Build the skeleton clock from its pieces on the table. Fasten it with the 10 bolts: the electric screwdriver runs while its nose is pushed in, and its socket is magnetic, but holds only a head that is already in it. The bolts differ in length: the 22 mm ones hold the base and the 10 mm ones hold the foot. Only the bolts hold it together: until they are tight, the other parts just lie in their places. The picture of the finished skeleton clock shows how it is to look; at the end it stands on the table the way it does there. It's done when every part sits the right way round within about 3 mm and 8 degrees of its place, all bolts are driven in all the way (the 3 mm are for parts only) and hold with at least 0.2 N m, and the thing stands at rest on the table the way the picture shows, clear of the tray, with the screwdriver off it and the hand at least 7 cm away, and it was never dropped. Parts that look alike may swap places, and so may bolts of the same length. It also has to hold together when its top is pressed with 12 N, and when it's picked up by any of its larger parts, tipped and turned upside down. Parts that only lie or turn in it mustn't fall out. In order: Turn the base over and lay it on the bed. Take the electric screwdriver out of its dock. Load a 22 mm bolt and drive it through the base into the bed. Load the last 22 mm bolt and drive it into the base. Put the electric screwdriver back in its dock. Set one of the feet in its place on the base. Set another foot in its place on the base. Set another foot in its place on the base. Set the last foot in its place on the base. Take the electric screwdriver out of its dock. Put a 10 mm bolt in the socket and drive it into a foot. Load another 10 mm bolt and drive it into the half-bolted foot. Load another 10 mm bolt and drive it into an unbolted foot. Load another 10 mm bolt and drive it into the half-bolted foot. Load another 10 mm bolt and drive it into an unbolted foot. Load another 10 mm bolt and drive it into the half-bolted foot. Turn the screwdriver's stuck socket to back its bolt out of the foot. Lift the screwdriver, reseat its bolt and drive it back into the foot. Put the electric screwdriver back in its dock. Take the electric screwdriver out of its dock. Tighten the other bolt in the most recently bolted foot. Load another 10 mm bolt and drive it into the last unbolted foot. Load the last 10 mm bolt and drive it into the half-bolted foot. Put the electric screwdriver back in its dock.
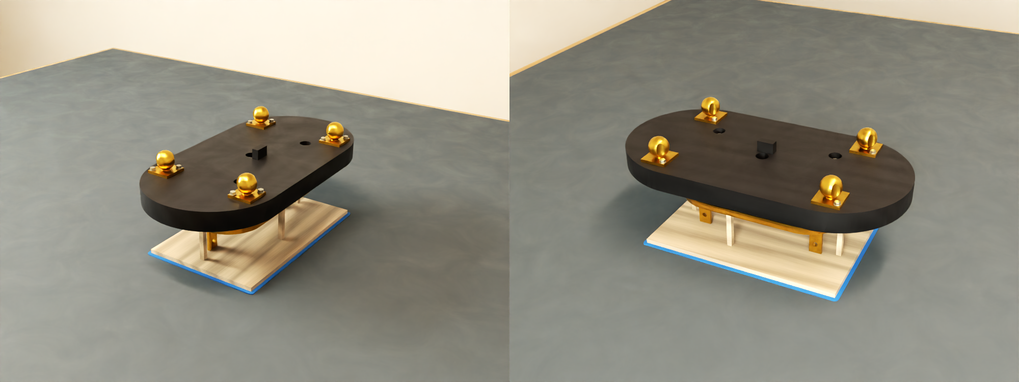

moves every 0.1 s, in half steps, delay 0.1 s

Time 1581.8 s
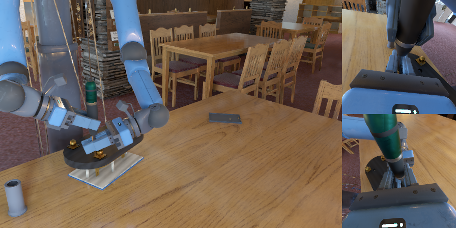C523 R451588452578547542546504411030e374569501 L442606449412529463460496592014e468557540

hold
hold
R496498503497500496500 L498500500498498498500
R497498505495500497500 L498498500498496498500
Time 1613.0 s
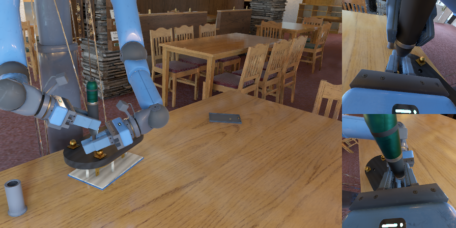C523 R451588453577548542545504411030e374569501 L441606449412528463460496592014e468557539

hold
hold
hold
hold
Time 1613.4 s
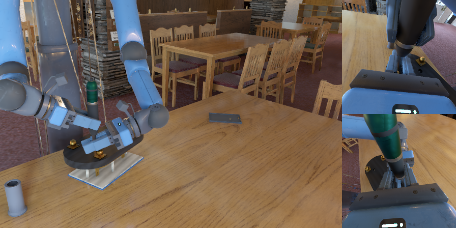C523 R451588453577548542545504411030e374569501 L441606449412529463460496592014e468557539

hold
hold
R498498500500500498500 L500500498500500498500
R496498499 L500500498499496496500
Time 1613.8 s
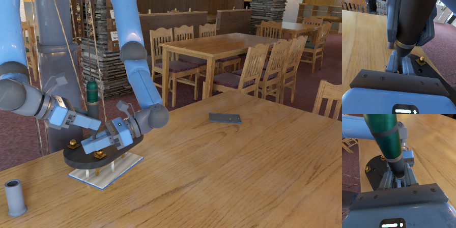C523 R451588453577548542545504411030e374569501 L441606449412529463460496592014e468557539

R496498501497500496500
R497498505496500499500 L500498500498496498500
R501500506494500503500 L500498500496494501500
R505500505493500507500 L502498498497494505500
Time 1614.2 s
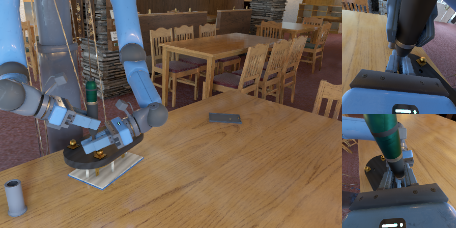C523 R451588453578548541545502411030e374570502 L441606449413529460457498590014e467559542

R504500501497500505500 L500498498500494502500
R500500498502498500500 L499500496502494500500
R493498497503498495500 L497500496503496495500
R491498497503500491500 L498502498501494494500
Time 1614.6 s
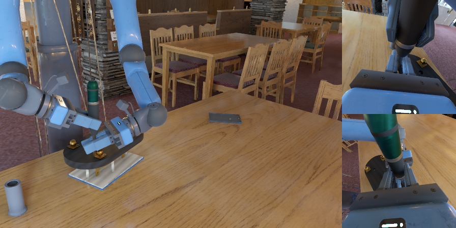C523 R451588453577548541545504411030e374570501 L442606449415529457454496589014e467560544

R494498501499500494500 L498502498498494498500
R499500504494500499500 L498500500496496501500
R503500506494500503500 L500500500497494505500
R505500505495500507500 L500500500499494504500
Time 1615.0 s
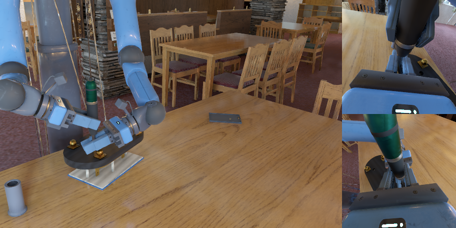C523 R451588453578548541545502411030e374570502 L442606449417529453450498587014e466562547

R504500501499500504500 L500500498500494502500
R500500498502500500500 L500502498502496500500
R495500497503498495500 L498502498502496498500
R493498497503500491500 L498502498501494496500
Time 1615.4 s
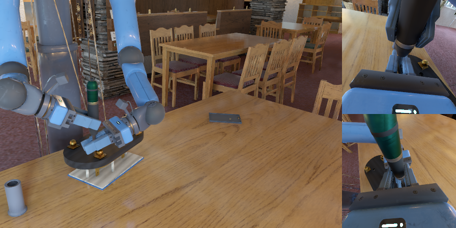C523 R451588453578548541545503411030e374570502 L442606448418529450447497585014e465563548

R496498501499500494500 L498500498500494498500
R501498504496500499500 L500500500496494501500
R503498506494500503500 L502498500496494503500
R507498503495500507500 L502498500497496505500
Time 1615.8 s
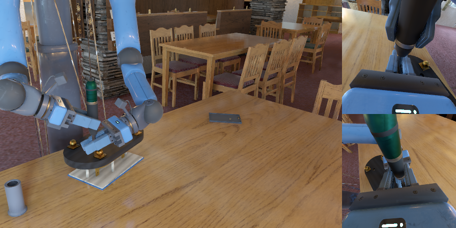C523 R451588453578548541545502411030e374570502 L442606448421529446443498582014e464565551

L502498498500496502500
R497498496502500500500 L499500496502494498500
R493498495503500493500 L497500496503494495500
R491498497503500491500 L498500498501494496500
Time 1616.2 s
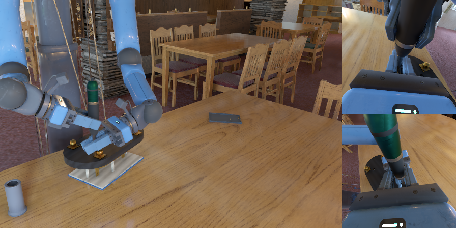C523 R451588453578548541545504411030e374570502 L442606448423529444440496580014e463565552

R494498501499500494500 L500498498498494498500
R499498504494500499500 L502498500496494501500
R503498506492500503500 L504498499497494505500
R505500505495500507500 L504498499497494505500
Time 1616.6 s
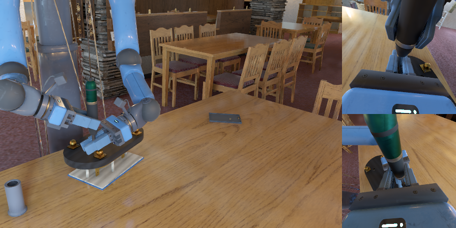C523 R451588453578548540545502411030e373570502 L442606447425529440437498578014e462567555

R504498501 L502498500500494502500
R500498498502498500500 L500500500502494500500
R495498497503498495500 L500500498503494495500
R491496497503500491500 L500500500501496496500
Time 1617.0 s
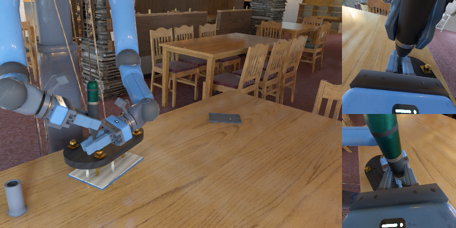C523 R451588453577548541546504411030e374570502 L443606447427529438434496575014e461567556

R494498501499500494500 L500500500500496498500
R499498504496500499500 L502498502496494501500
R503500508492500503500 L504498501494494503500
R505500505495500507500 L504498499497494505500
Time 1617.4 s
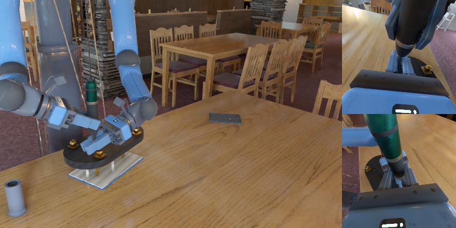C523 R451588453578548541545502411030e374570502 L443606447430529435431498573014e460568558

R504498501499500504500 L502500500501494504500
R500498498502500500500 L502500498502494500500
R495498497503500495500 L500500498503494495500
R491496495503500491500 L500500498501494496500
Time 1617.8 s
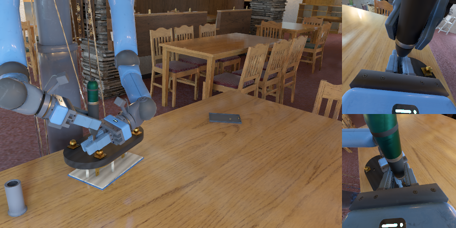C523 R451588453577548541545503411030e374570502 L443606447433529432428496570014e460569560

R494498499499500494500 L500500500500496498500
R499498504496500499500 L502500502496496501500
R503498508492500503500 L502498502496494503500
R505498505493500507500 L502498502497494505500
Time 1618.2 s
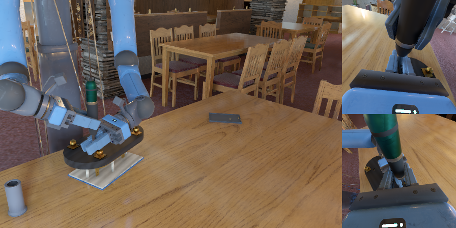C523 R451588453578548541545502411030e374570502 L443606447435529429426497567014e459569562

R502498502499500504500 L502498500500496502500
R498498498502498500500 L500500500504496499500
R493498497503498495500 L500500498502494498500
R491498497503500491500 L500500498501494496500
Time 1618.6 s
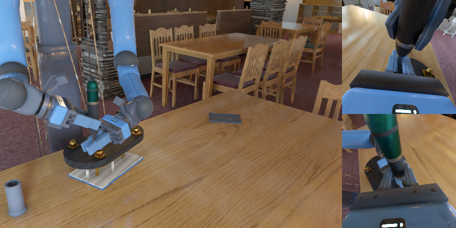C523 R451588453577548541545503411030e374570502 L443606446438529427423496564014e458570563

R494500499499500494500 L500500500499494496500
R497500505494500499500 L502498502496494501500
R501500506493500505500 L502498502497496505500
R505500505495500507500 L502498500497496507500
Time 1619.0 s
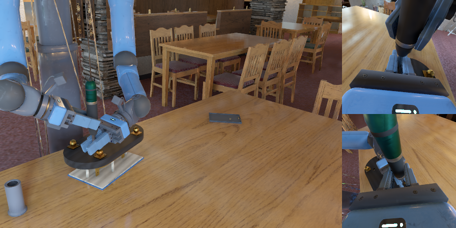C523 R451588453578547541545502411030e373570502 L444606446441529424420497561014e457571565

R502500502499500504500 L502500500500494502500
R497498496502500500500 L502500498504494499500
R493498495503500495500 L500502498504496497500
R489498496503500491500 L500502498501496496500
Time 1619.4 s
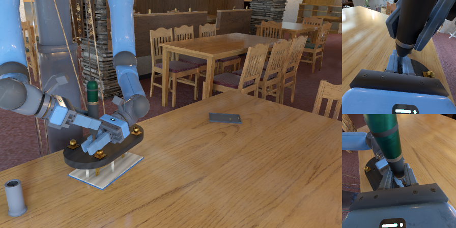C523 R451588453578548541545504411030e374570502 L444606446444529423418496558014e457571566

R492498499499500494500 L500500500497494496500
R497498505494500501500 L502500500496494501500
R503498506493500505500 L504498499497494505500
R507498503495498507500 L504498499499494504500
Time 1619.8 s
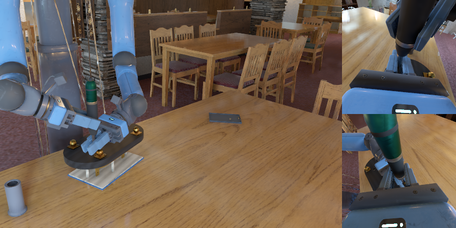C523 R451588453578548540545502411030e373570502 L444606446447528420416497554014e456571568

L502498500500494502500
R499498496502500500500 L500500498502496500500
R495496497503500495500 L500500498503496495500
R491496497503500491500 L500500500501494496500
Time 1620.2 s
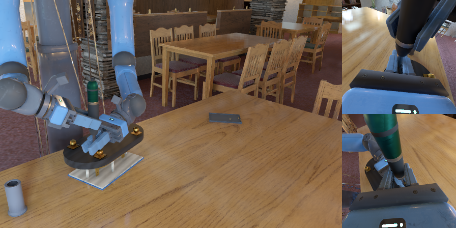C523 R451588453577548541545504411030e374570501 L444606445450529419414496551014e456572569

R492496501499500494500 L500500500499494496500
R497498505494500499500 L502500500496494501500
R501498506492500503500 L504498501497494505500
R503500504495500507500 L504498499497494505500
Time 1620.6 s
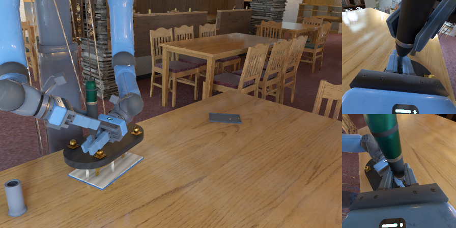C523 R451588453578548541545502411030e374570502 L445606445454528416412497547014e455572571

L504500499501494504500
R495498497502500500500 L502500500502496500500
R493498495504500497500 L502502500504496497500
R493498497502500498500 L502502500502494498500
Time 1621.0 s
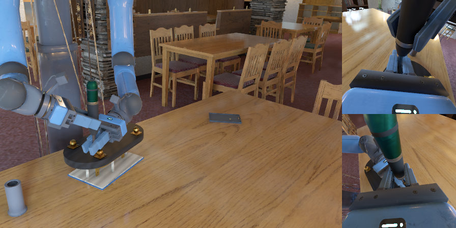C523 R451588453578548541545503411030e374570502 L445606445456529415411496544014e455572571

R496498499
R500498500500500502500 L500502502500498502500
hold
R500498500
